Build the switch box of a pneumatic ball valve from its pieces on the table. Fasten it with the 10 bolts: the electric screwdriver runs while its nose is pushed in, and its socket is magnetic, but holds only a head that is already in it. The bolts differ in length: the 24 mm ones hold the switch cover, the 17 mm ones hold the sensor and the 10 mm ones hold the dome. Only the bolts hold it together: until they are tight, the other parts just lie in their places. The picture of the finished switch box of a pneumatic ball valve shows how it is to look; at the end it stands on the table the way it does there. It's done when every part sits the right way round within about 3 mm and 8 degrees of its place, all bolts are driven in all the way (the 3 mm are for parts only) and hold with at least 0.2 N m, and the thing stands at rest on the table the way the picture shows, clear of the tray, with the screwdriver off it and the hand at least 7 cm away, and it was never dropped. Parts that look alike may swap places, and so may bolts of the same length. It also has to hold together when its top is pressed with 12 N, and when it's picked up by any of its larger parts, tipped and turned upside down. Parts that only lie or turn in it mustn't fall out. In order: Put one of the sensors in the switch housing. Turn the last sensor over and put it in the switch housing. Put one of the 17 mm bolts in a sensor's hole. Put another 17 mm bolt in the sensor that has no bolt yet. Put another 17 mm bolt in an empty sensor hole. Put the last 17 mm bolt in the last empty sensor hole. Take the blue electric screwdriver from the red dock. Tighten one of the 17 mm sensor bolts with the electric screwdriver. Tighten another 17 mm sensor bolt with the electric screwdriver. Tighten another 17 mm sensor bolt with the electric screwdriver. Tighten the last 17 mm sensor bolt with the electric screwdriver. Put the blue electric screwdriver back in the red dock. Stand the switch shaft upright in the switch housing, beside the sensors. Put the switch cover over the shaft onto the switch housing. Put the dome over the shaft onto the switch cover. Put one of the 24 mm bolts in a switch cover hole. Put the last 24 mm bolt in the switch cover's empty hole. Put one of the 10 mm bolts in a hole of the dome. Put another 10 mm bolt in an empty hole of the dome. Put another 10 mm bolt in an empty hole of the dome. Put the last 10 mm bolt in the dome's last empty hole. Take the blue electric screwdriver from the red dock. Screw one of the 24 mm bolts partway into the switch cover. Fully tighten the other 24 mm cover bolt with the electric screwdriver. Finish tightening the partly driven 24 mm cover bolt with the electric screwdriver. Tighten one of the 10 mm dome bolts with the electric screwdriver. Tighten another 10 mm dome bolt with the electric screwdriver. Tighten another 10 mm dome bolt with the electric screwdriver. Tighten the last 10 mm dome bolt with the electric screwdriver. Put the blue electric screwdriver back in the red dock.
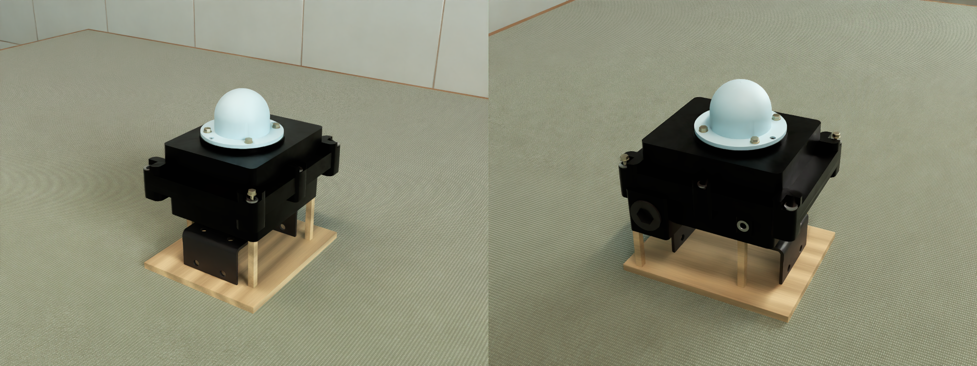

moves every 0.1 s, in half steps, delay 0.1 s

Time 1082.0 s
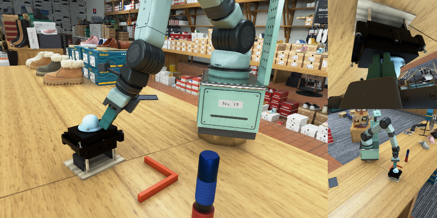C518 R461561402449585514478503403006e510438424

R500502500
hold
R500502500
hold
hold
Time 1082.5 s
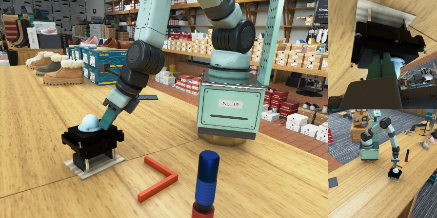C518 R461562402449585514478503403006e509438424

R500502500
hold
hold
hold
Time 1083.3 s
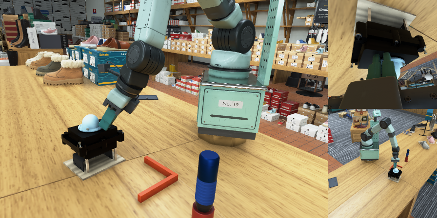C518 R461562402449585514478503403006e509438423

hold
hold
hold
hold
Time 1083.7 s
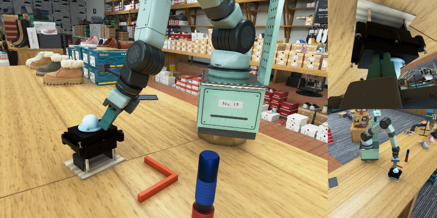C518 R461562402449585514478503403006e509438423

hold
hold
hold
hold
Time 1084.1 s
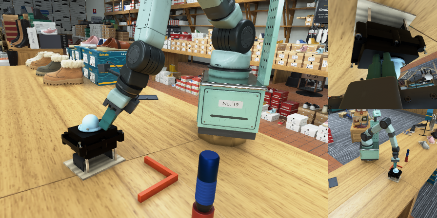C518 R461562402449585514478503403006e509438423

hold
hold
hold
hold
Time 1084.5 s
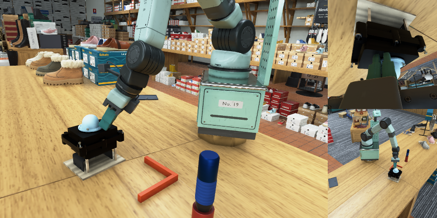C518 R461562402449585514478503403006e509438423

hold
hold
hold
hold
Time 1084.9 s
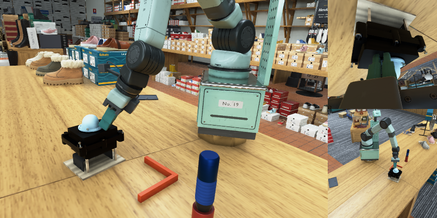C518 R461562402449585514478503403006e509438423

hold
hold
hold
hold
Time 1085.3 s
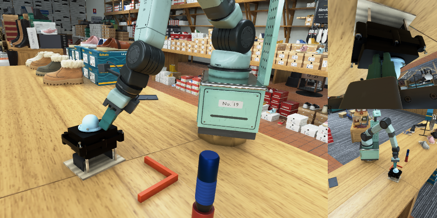C518 R461562402449585514478503403006e509438423

hold
hold
hold
hold
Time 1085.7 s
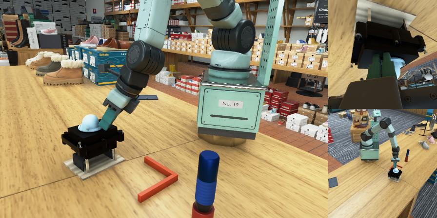C518 R461562402449585514478503403006e509438423

hold
hold
hold
hold
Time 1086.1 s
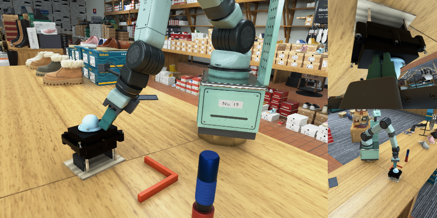C518 R461562402449585514478503403006e509438423

hold
hold
hold
hold
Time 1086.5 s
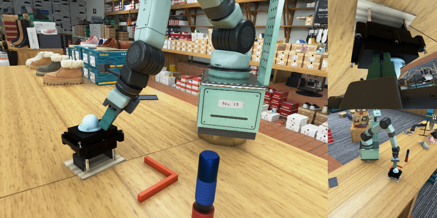C518 R461562402449585514478503403006e509438423

hold
hold
hold
hold
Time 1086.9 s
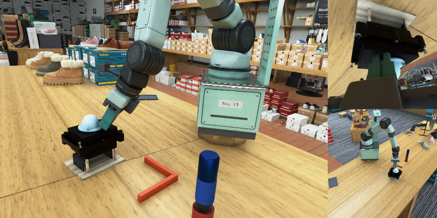C518 R461562402449585514478503403006e509438423

hold
hold
hold
hold
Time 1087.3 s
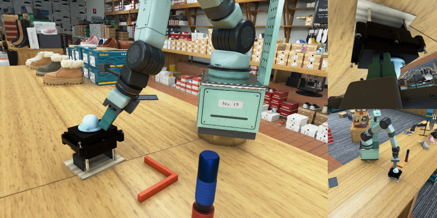C518 R461562402449585514478503403006e509438423

hold
hold
hold
hold
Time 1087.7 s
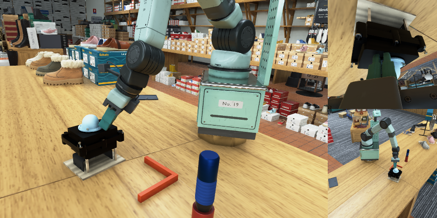C518 R461562402449585514478503403006e509438423

hold
hold
hold
hold
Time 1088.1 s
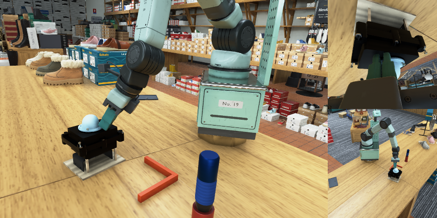C518 R461562402449585514478503403006e509438423

hold
hold
hold
hold
hold
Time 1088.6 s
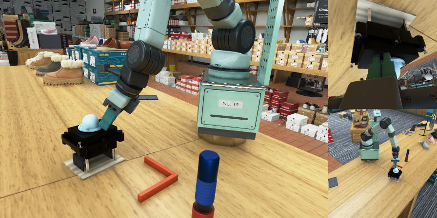C518 R461562402449585514478503403006e509438423

hold
hold
hold
hold
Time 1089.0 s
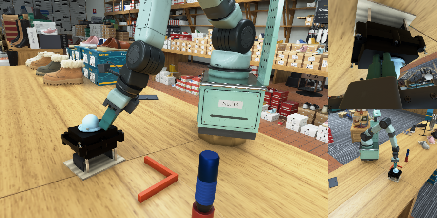C518 R461562402449585514478503403006e509438423

hold
hold
hold
hold
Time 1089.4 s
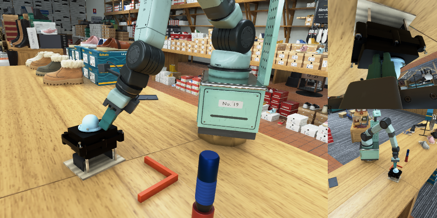C518 R461562402449585514478503403006e509438423

hold
hold
hold
hold
hold
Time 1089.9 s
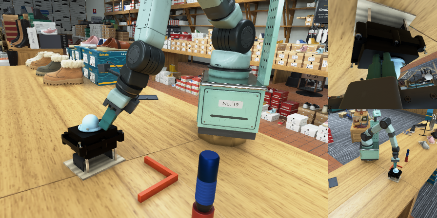C518 R461562402449585514478503403006e509438423

hold
hold
hold
hold
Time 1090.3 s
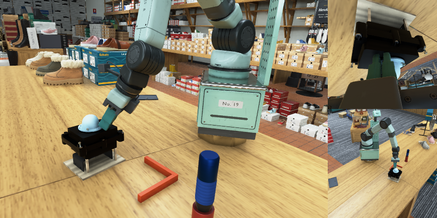C518 R461562402449585514478503403006e509438423

hold
hold
hold
hold
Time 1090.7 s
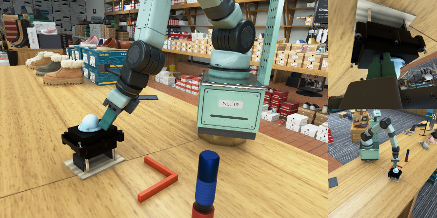C518 R461562402449585514478503403006e509438423

hold
hold
hold
hold
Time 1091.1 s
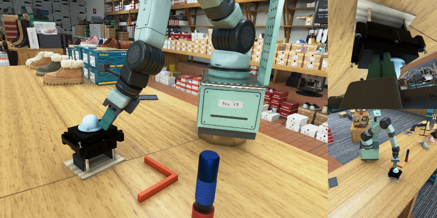C518 R461562402449585514478503403006e509438423

hold
hold
hold
hold
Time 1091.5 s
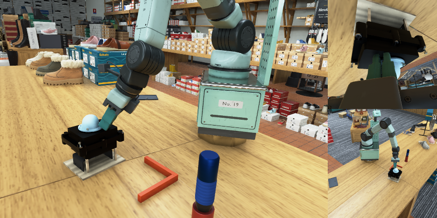C518 R461562402449585514478503403006e509438423

hold
hold
hold
hold
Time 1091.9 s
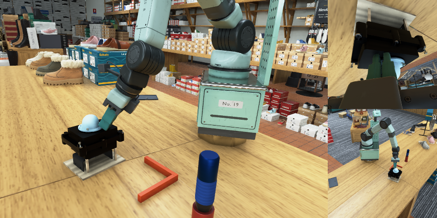C518 R461562402449585514478503403006e509438423

hold
hold
hold
hold
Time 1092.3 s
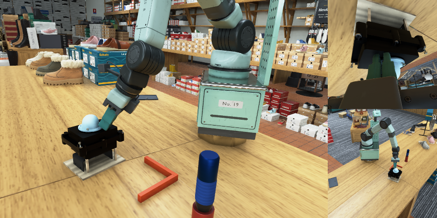C518 R461562402449585514478503403006e509438423

hold
hold
hold
hold
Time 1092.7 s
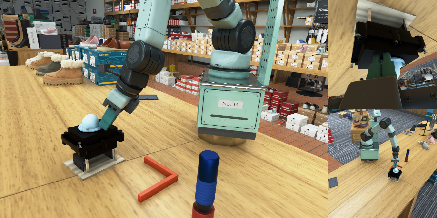C518 R461562402449585514478503403006e509438423

hold
hold
hold
R500500500
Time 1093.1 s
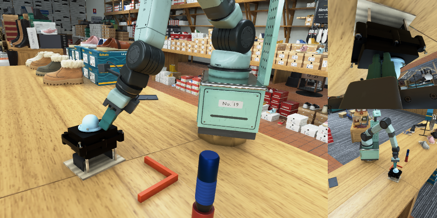C518 R461562402449585514478503403006e509438423

hold
hold
R500500500502500501505
hold
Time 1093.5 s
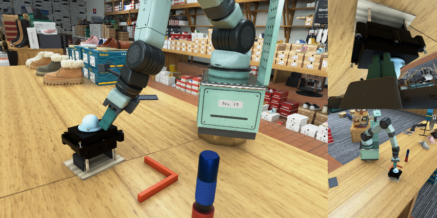C518 R461562402449585514478503403006e509438423

R500500500500500500500
hold
R500498500
R502496501
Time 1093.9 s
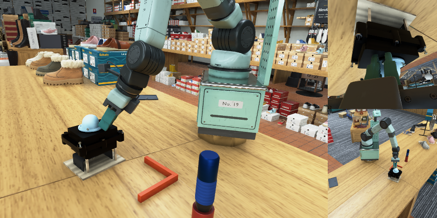C518 R461562402449585514478503403011e510438423

R503490500
R507482497
R506470502500502500500
R500460510498506499500
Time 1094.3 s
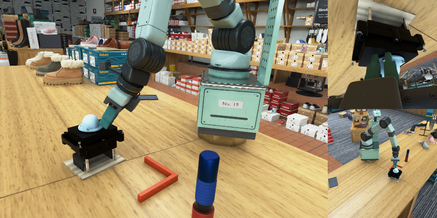C518 R461559401449585514478503403011e511437424

R489452522498514499500
R478450534496522499500
R470454545496528499500
R465458553494534498500
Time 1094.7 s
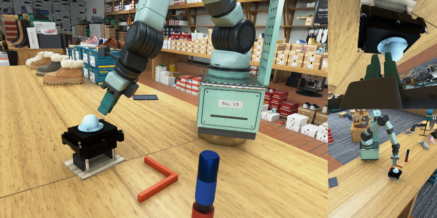C518 R460550406451585518469502405011e513430430

R463464559494536498500
R463468562494536498500
R464472565493538500500
R465476566493538500500
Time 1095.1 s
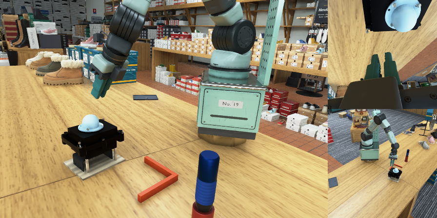C518 R452542418457587525446498416011e512427439

R466480564493536500500
R470484567493536500500
R473484569493538500500
R477486567493536500500
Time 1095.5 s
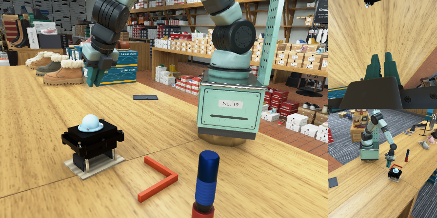C518 R445538430464588530427494432011e510426447

R477488570494536501500
R478490573494536501500
R481492572493538500500
R482492573493538500500
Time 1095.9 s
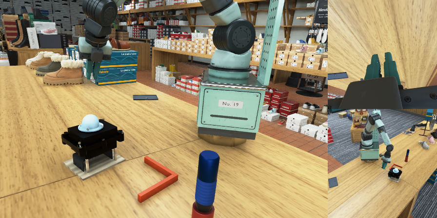C518 R440535447474590535410491457011e508426453

R484494574494536501500
R488498572493536503500
R491500575493538503500
R492500573493536503500
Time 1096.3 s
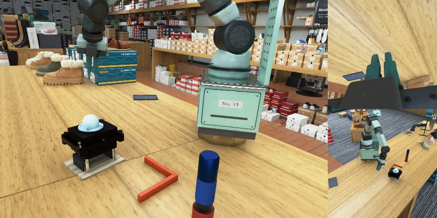C518 R436534463484592536402489484011e506427460

R495500573493536503500
R497502576493536503500
R500506576494536501500
R503508576493536503500
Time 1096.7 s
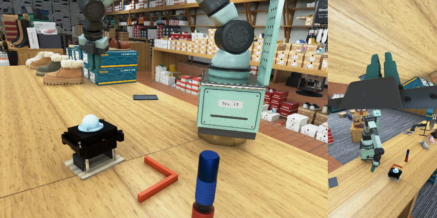C518 R435534476491593535401487509011e504428467

R504510574493536503500
R504510577493538503500
R507512576493536503500
R509512577495536504500
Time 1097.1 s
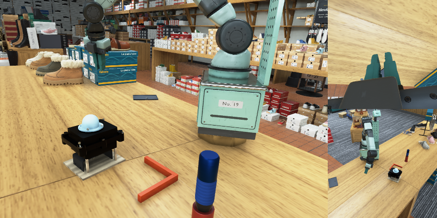C518 R436536495499595531409487539011e501431474

R513514575495536504500
R514518576494536505500
R518520579492536504500
R520522578494538505500
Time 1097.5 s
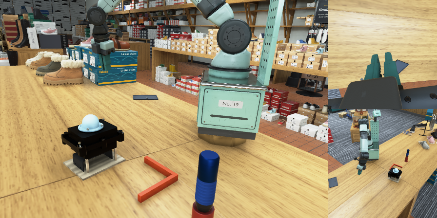C518 R438539511504596526423487562011e500433483

R524526576495538504500
R525526572495536504500
R527528576494536505504
R530530575494536505500
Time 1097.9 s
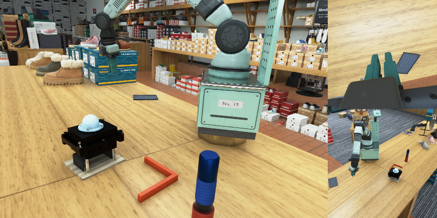C518 R443544527508598520443488581011e499437492

R534532573494538505500
R535534572494538505497
R538534571494536505500
R541538573495536507500
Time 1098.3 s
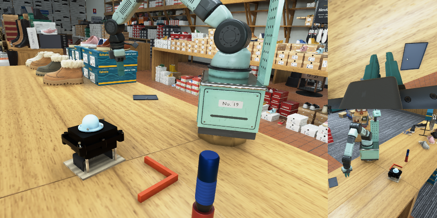C518 R450551543508599513468490594014e500442503

R543540570495536507500
R547542568497536505500
R549544569495536507500
R547546565495536507500
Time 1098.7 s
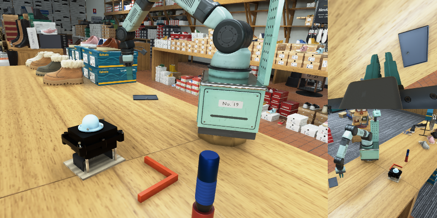C518 R459560558507599507495493600012e502448514

R550550565495536507500
R554558565495536507500
R552558559495532507500
R545554547497528505500
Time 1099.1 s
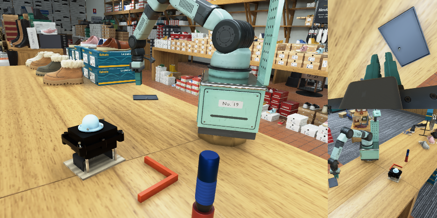C518 R469570572504600502521497598012e506456526

R533544536498522503500
R524532525499514502500
R512518514500508503500
hold
